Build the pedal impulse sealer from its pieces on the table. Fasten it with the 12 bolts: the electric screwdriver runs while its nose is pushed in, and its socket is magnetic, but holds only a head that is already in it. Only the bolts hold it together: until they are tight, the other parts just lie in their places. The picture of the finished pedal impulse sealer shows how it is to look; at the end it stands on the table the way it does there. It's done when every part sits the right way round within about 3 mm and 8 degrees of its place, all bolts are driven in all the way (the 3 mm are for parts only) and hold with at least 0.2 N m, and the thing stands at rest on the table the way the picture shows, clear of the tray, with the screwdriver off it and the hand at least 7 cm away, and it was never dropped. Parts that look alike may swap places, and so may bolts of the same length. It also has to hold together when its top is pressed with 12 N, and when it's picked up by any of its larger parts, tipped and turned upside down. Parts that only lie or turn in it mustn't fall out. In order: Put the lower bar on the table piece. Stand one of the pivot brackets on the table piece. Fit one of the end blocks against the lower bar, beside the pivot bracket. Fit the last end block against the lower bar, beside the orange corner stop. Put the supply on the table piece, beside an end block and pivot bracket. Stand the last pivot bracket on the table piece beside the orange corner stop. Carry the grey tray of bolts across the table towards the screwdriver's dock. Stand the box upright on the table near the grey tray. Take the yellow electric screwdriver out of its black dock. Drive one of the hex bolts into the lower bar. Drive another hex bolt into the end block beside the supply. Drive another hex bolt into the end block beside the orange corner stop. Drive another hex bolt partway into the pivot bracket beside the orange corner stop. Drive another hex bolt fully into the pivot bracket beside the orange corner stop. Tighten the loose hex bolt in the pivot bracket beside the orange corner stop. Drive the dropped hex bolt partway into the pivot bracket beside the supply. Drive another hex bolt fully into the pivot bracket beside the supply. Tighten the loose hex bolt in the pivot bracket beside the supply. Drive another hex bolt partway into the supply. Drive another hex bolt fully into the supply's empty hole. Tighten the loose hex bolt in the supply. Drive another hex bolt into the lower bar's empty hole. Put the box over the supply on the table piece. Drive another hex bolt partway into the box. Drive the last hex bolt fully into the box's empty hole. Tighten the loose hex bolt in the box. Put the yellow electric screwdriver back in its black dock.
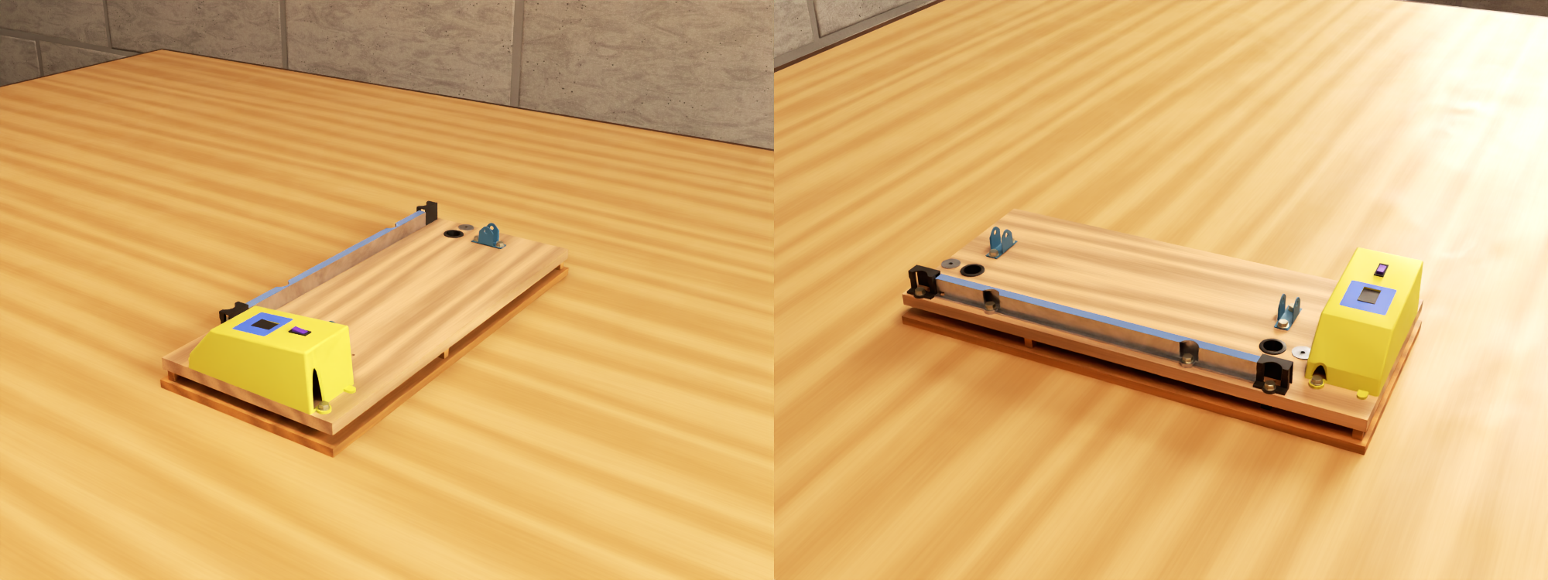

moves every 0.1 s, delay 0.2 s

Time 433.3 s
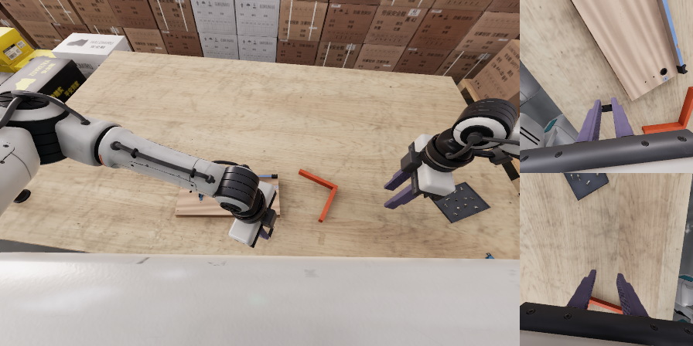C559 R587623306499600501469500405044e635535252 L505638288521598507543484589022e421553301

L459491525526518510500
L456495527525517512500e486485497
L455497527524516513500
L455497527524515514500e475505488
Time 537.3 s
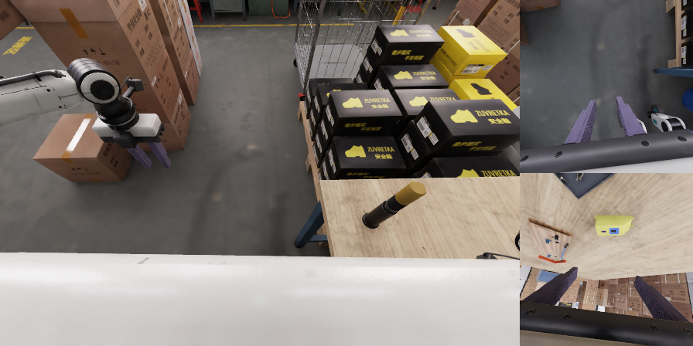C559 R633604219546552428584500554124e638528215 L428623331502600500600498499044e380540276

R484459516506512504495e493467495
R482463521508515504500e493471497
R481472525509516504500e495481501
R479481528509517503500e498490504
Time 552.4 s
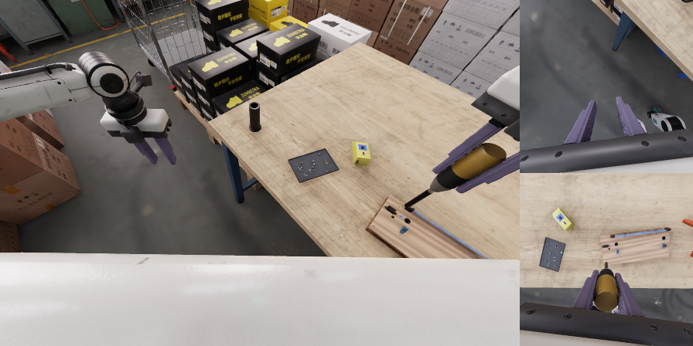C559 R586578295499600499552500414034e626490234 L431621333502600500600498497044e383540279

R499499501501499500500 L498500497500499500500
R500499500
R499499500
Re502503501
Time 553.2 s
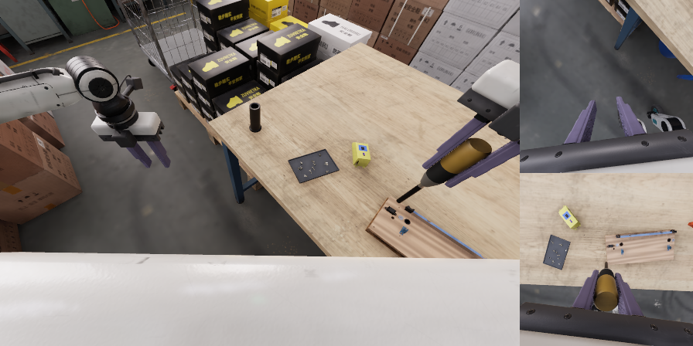C559 R583579297499600500554500416034e626491239 L428622331502600500600498499044e380540276

R503499497500501500500 L504500502500501500500 B502500488
R507499493500502500500 L510500506500503500500 B504500477
R511499489500504500500 L516499509500504500500 B505500467
R512500487500504500500 L518499511500504500500 B507500457
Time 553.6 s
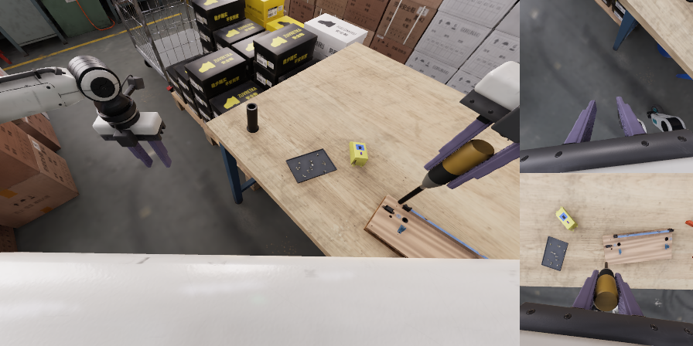C559 R585578296499600500553500415034e626491239 L429622332502600500600498498044e380540275

R511499487500504500500 L518500510500504500500 B509499449
R511499488500504500500e503504483 L517500509500504500500 B510499441
R510499488499504499500 L516500508501504500500 B511499435
R508499489499503499500e498496487 L513500507501503500500 B511500429
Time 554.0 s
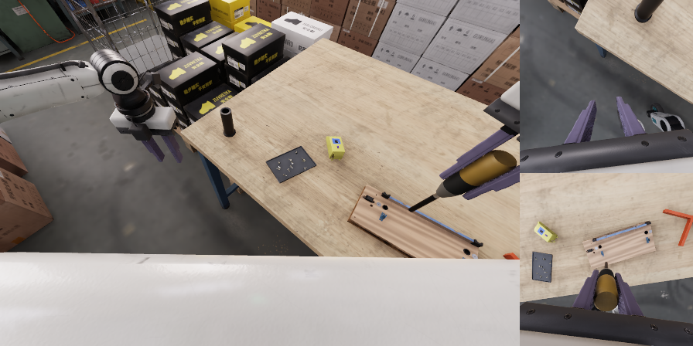C559 R589578291498600501547501412034e630496232 L437622336503600499600497492044e384541279

R506499491500503500500e495493488 L510500506500502500500 B512500426
R505499493500502500500e494491490 L509499504500502500500 B513499424
R504499495500501499500 L506500503 B513499423
R503499497499501499500e495492497 L504500502501501501500 B512499424
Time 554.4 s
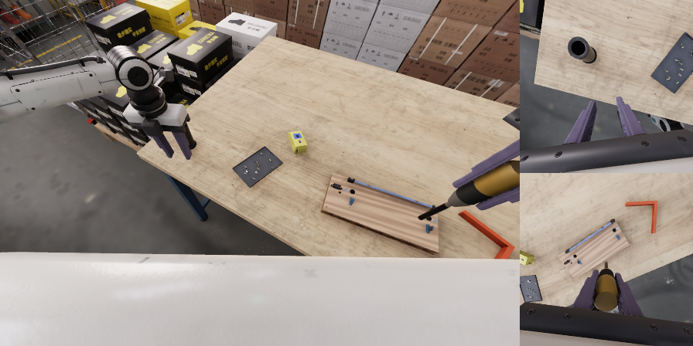C559 R593578287498600500543501410034e629495226 L443622339503600499599497487044e388542283

Re495491500 L501500500 B512499426
R499498502 L497500498500500500500 B512499430
R497499505500499500500 L494500497500499499500 B511499435
R495500506500498500500 L492500496500498500500 B509499442
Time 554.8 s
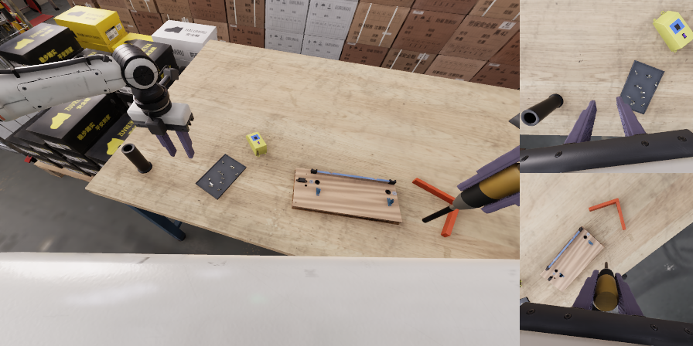C559 R593578286499600500542500409034e627492224 L444622340502600500599498486044e390542284

R493499507500497500500 L489500495500497500500 B508500449
R492498509500497500500 L487500493500497500500 B507500458
R490498511500496500500 L484500492500497500500 B505500468
R489499512500496500500e499500517 L483500491500496500500 B504500478
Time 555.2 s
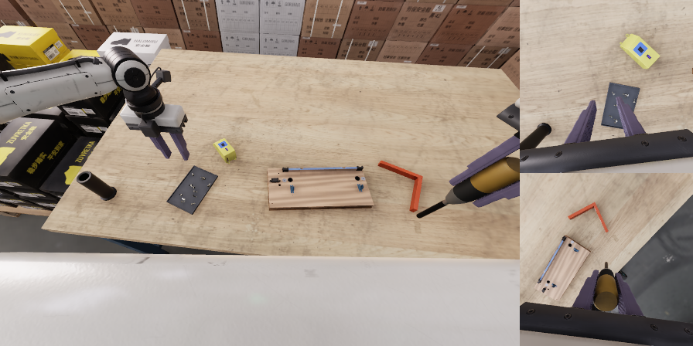C559 R591578289499600499545500411034e627491227 L440622338502600500599498489044e388542284

R488499512501496500500 L482500490500495499500 B502500488
R488499513501496500500 L482500490500495499500
R489499512500496501500e497498517 L484500490500496500500
R492499508500497501500 L489500493
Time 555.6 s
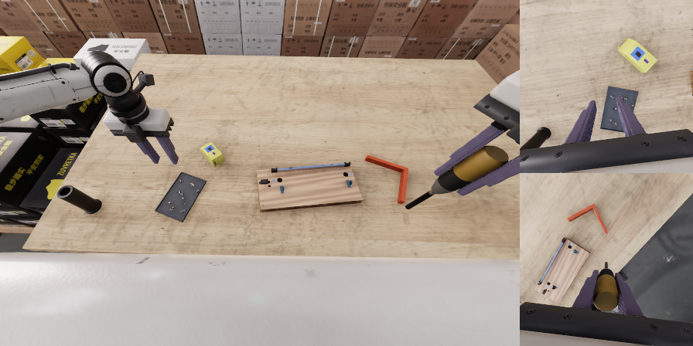C559 R586578294499600500551500414034e626490233 L432622334502600500600498496044e383541280

R496499504e500502505 L495500497500499500500
Re502505502 L498500498
L499500499
hold
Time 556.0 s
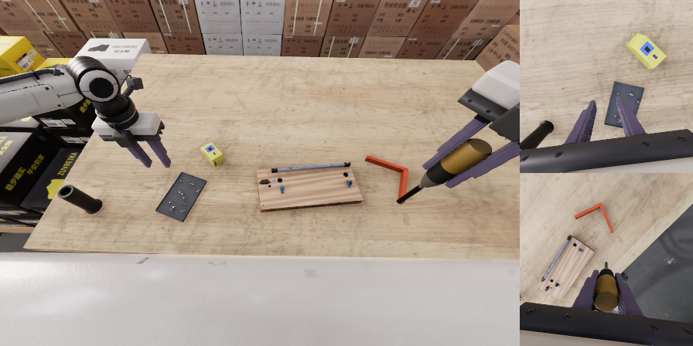C559 R583579297499600500553500416034e625490239 L428622331502600500600498499044e380541276

hold
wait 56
R502499500500501500500
R506498500500502500500
R511498501500503500500
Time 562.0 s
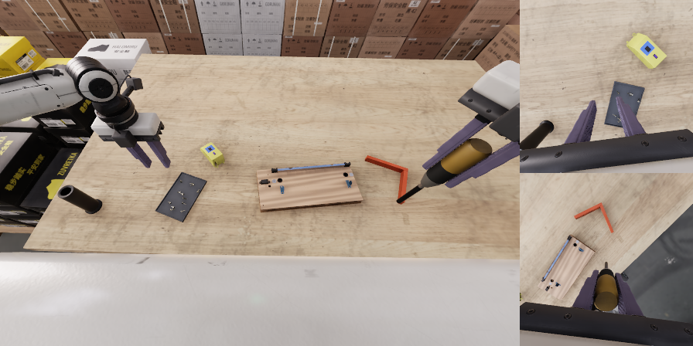C559 R584579297499600500553501415034e626491238 L428622331502600500600498499044e380541276

R515498501500505500500
R519498500500506500500e504505489
R524499499500508499500
R528502498500509499500e510515486
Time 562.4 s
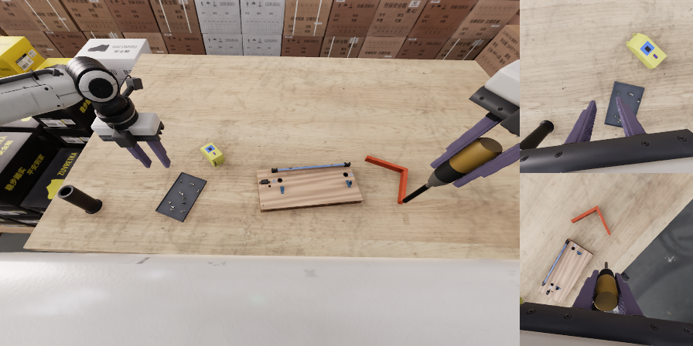C559 R588578297498600500549501413034e627493236 L428622331502600500600498499044e380541276

R527505498500508500500e514524488
R521507498500507500500e514530491
R515508498500506499500e513534495
R511508499499504499500e512538498
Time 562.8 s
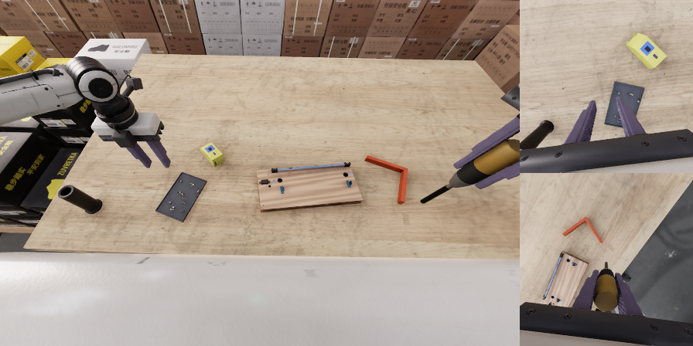C559 R599580297498600500538501407034e632500230 L428622331503600500600497499044e380541276

R507507499e510542501
R505506500500502500500e509545502
R504504500e506544503
R502505500e502534504
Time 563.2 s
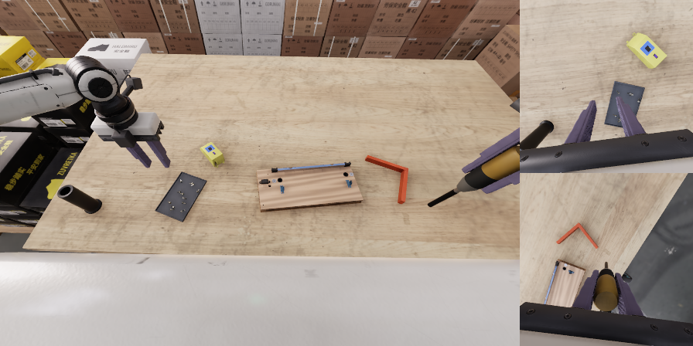C559 R605583296498600500532500405034e637517228 L428621331502600500600498499044e380541276

R501505500
R501505500500501499500
R500507501
R499509503500500500500e500504502
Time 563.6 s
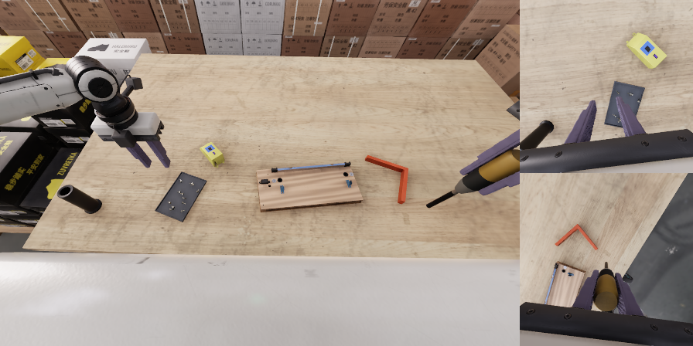C559 R606585297498600500531500405034e639531229 L428622331502600500600498499044e380541276

R499511504e500505504 Le500499500
R497512505500498500500e500506506
R494511507500497500500e499508508
R493510508500497500500e499505510 Le499501500
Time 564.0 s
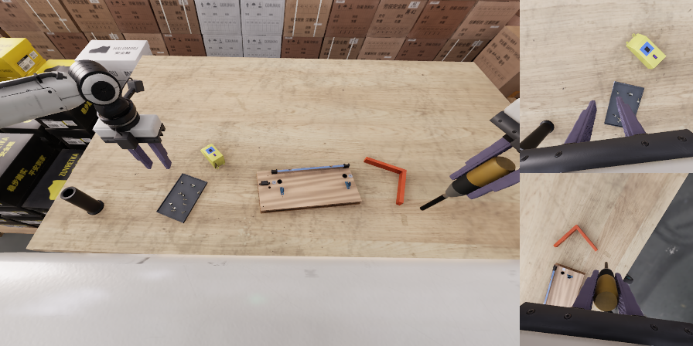C559 R606592298499600500530500405034e639534231 L428624331503600500600497499044e380542276

R493511509501496500500
R491508511501495500500e499504513
R490506511500494500500e498500515
R492505512500494500500e498500515
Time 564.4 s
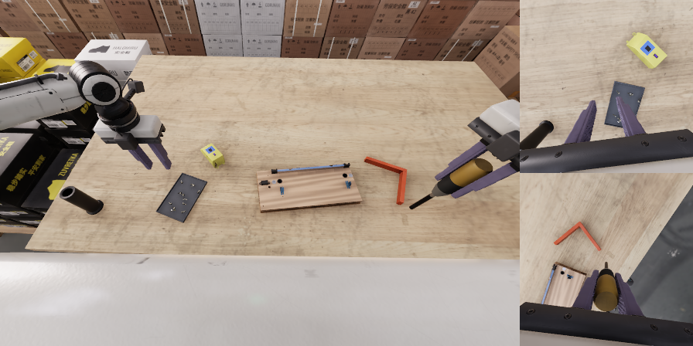C559 R603597301499600500535500406034e638538235 L428623331502600500600498499044e380542276

R493505512500494500500
R493503511500494500500e498498512
R494501510500495500500
R496499510501495500500e498495509
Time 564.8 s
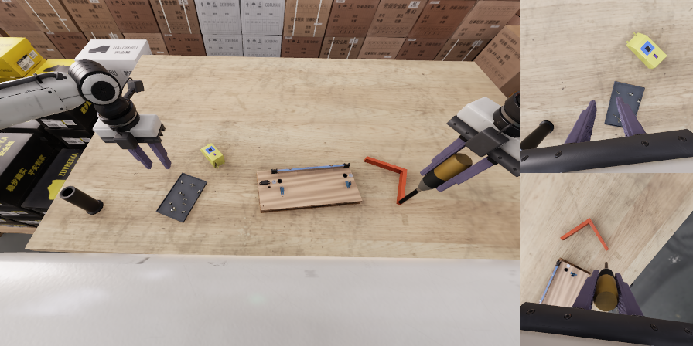C559 R599600306499600499543500410034e637539241 L428623331502600500600498499044e380542276

R497499508500496500500 Le499503500
R498498508501497500500e499495507
R499498506500497500500
R500496505500498500500
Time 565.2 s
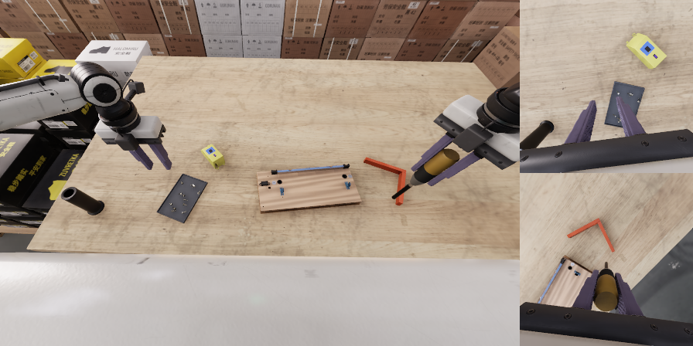C559 R598601311499600500550500413034e636538246 L428624331503600500600498499044e380542276

R499499502500498500500e500497503
hold
R500498501
hold
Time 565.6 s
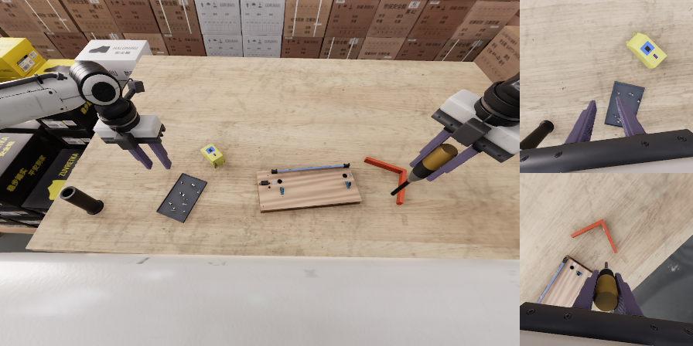C559 R597600313499600500553500415034e636536248 L428623331502600500600498499044e380542276

R500499500
hold
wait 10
L500500500500498500500
L500501500500493500500
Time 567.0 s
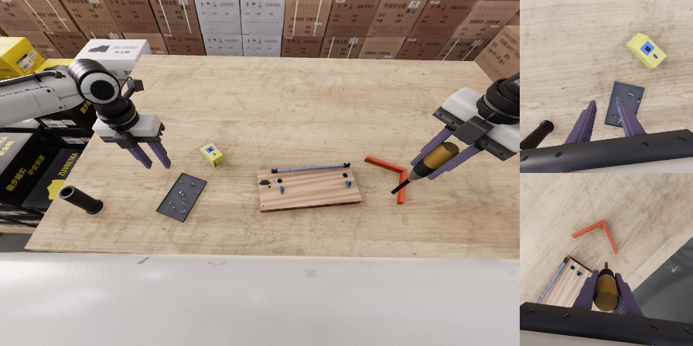C559 R597600313499600500553500415034e636535248 L428623331502600500600498499044e380541276

L501501500500486501500
L501502500501478501500
L502502499501471501500
L503503499501468501500
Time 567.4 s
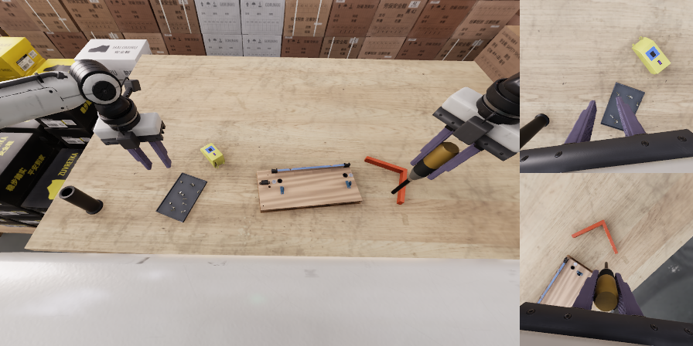C559 R597600313499600500553500415034e636535248 L428623331501600501599498515044e380542276

L503503500501467501500
L503504500501466501500
L503504499501466501497
L503504499501466502500
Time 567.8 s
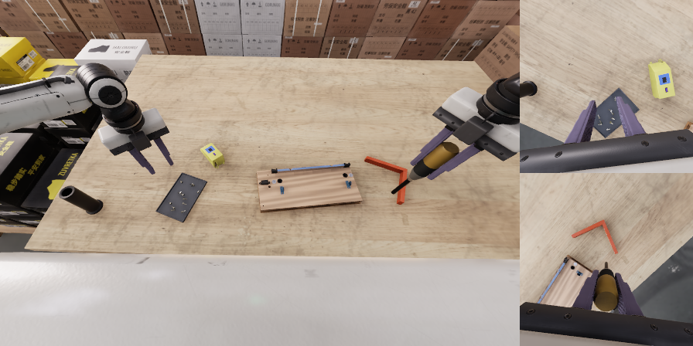C559 R597600313499600500553500415034e636535248 L430625331499600503580499560044e381543276

L504504499502466502500e503501505
Re500499500 L505505500502467501500
L504504500502468500497
L503504499502468501500
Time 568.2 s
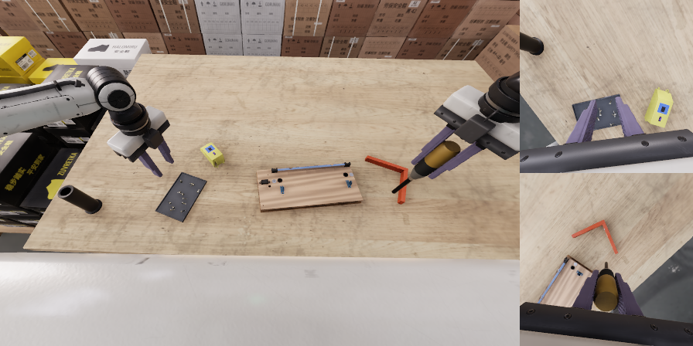C559 R597599313499600500553500415034e636534248 L432626331495600504539498592041e382543278

L504506499503467501497
L505505499503467501500
L504505499503466501497
L505505499503466500500
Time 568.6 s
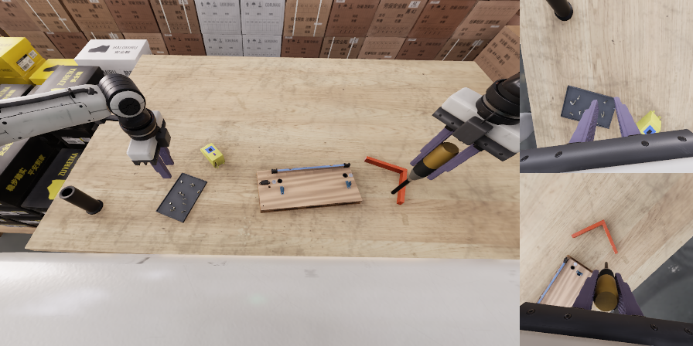C559 R597600313499600500553500415034e636535248 L434629330492600505489495599035e384546279

L505504499504466500497
L505503499504466501500
L505502499504466501497
L505501499504466500500
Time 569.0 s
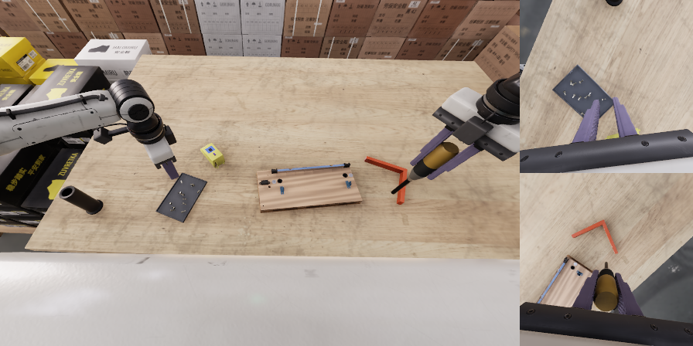C559 R597600313499600500553500415034e636535248 L436631330489599505441489580029e385549280

L504500499504467500497
L505500499504467500500e503502504
L505500499505466500497
L504499499505466500500
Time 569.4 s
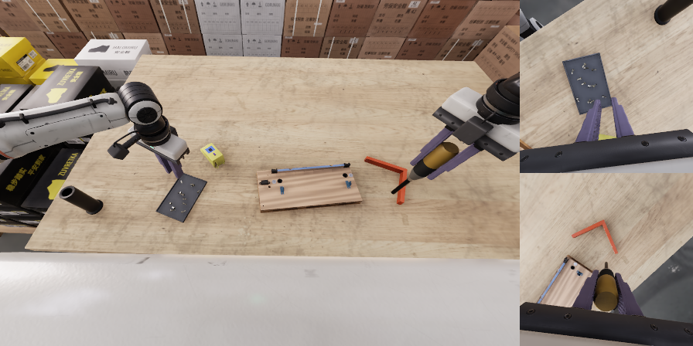C559 R597600313499600500553500415034e636535248 L438631330486599505409485539023e387552281

L504500499505466500497
L504501499505466500500
L504502499505466500497
L504503500506467500500
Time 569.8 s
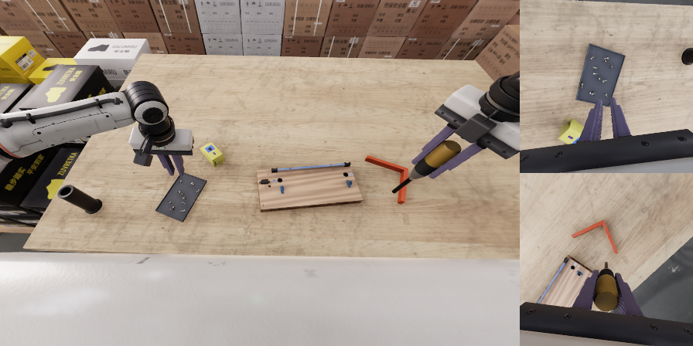C559 R597598313499600500553500415034e636535248 L440630330483599504402484487017e389553283

L503506499506467500497e505506502
L503509499506466500500
L503511500507466500500
L503513500507467499500
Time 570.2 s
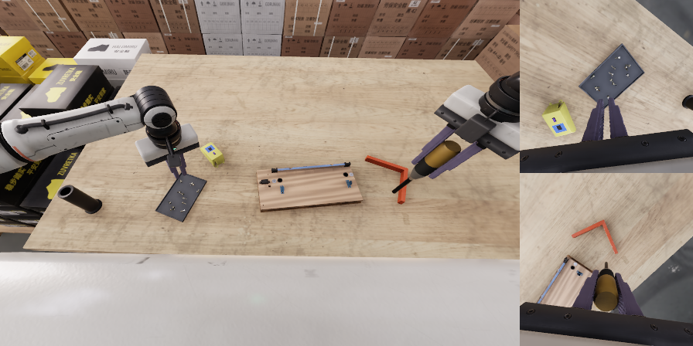C559 R597599313499600500553500415034e636535248 L441632330481598504422487439011e391556283

L502513499506470499500
L502513499505476500500
L501512500504483500500
L501509500502491500500e502502500
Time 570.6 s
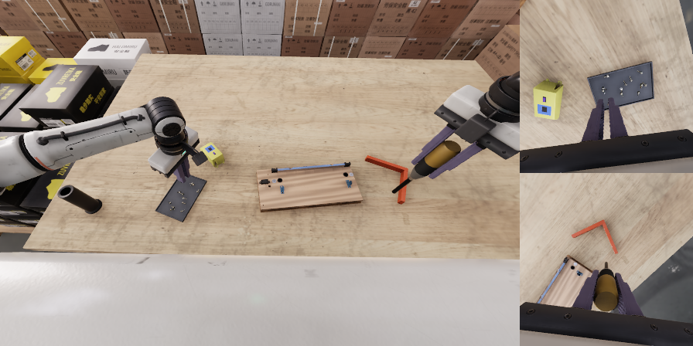C559 R597599313499600500553500415034e636535248 L442638329480598504459495409011e394561283

L500505500501497500500
hold
L500501500
hold
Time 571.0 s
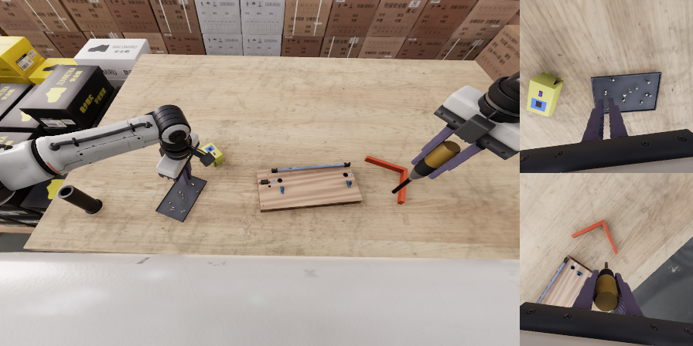C559 R597599313499600500553500415034e636535248 L443641329479598504471498404011e395563283

hold
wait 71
L500502500
L500505499500499500500
L501508499
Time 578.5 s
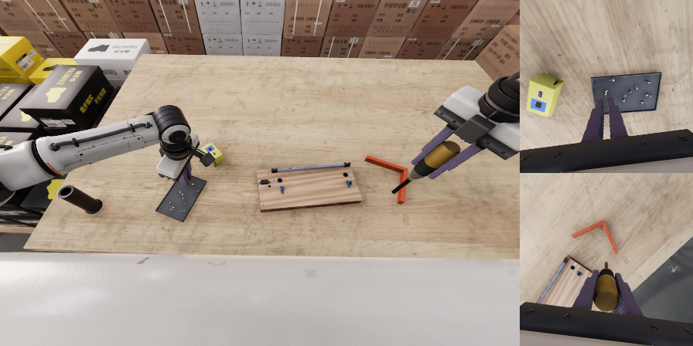C559 R597599313499600500553500415034e636535248 L443642329480598504470498405011e395563283

L501508499
L500505500
L500503500
L500501500
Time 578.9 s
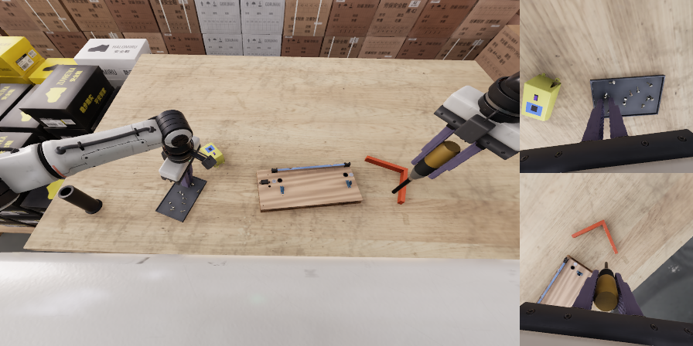C559 R597599313499600500553500415034e636535248 L443645329479598504471498404011e396565283

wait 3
L500501500500500500497
hold
hold
L500501500500500500497
hold
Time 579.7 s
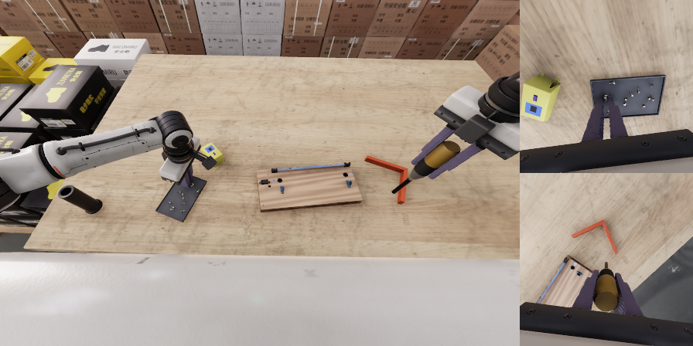C559 R597599313499600500553500415034e636535248 L443645329479598504471498404007e396565283

L500501500500500500497
hold
hold
L500501500500500500504
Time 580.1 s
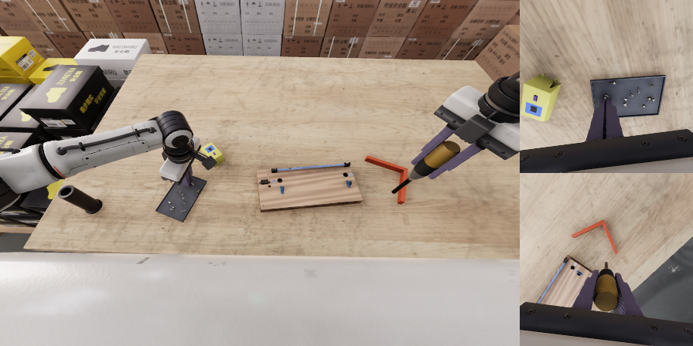C559 R597599313499600500553500415034e636535248 L443645329479598504471498404002e396565283

hold
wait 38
R499498500 L500500500
R497495500500498500500 L500497500
R495491501500496500500 L505494499500501498500
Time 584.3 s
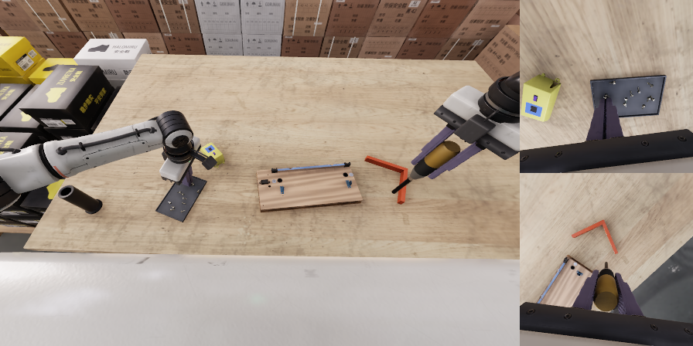C559 R597599313499600500553500415034e636535248 L443645329479598504471498404002e396565283

R492487501500494500500 L514490497499502495500
R488484502500493500500 L526489493498503492500
R485484502499492500500e496494511 L538488490497504488500
R483486502499491500500 L546488487496504485500e505501503
